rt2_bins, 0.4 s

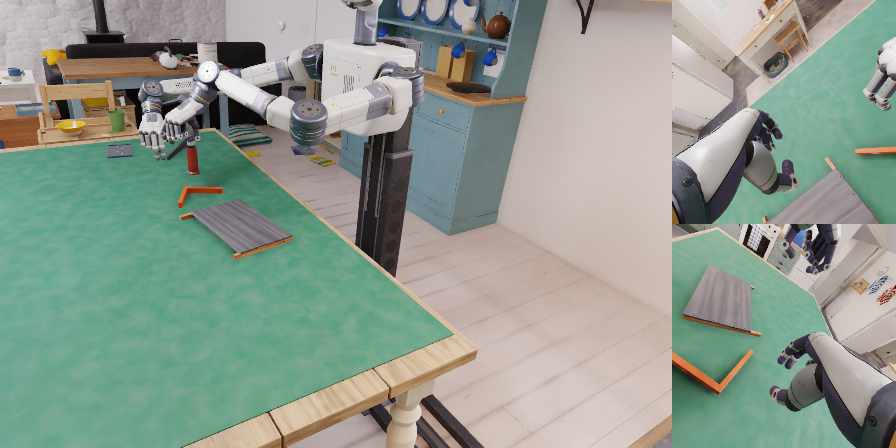R 627 -328 149, 2 16 -99, 41 90 16, 36, tips 15 21 124, 23 72 125, 6 72 125, -10 40 66, -21 39 59. L 636 -114 251, 0 0 -100, -99 12 0, 22, tips 17 -22 106, 17 -73 108, 6 -44 74, -10 -40 66, -21 -39 59. Base. Camera 1148 1226 733, -57 -68 -46, -78 62 6

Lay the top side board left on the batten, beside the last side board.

0 128 128 128 128 128 128 159 128 128 128 128 128 128 128 128 128 128 128 128 128 128 128 128 128 128 128 128 128 198 128 128 128 128 128 128 128 128 128 128 128 128 128 128 128 120 57 84
